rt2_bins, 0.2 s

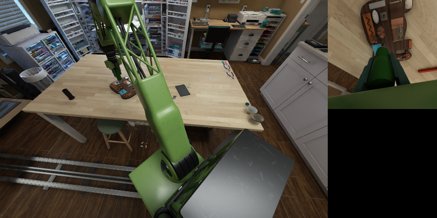R 852 -81 169, 3 0 -100, 19 -98 1, 37. Base. Camera -3 145 710, 48 -41 -78, -65 -76 0

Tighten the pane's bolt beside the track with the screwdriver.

0 128 128 127 128 128 128 185 128 128 128
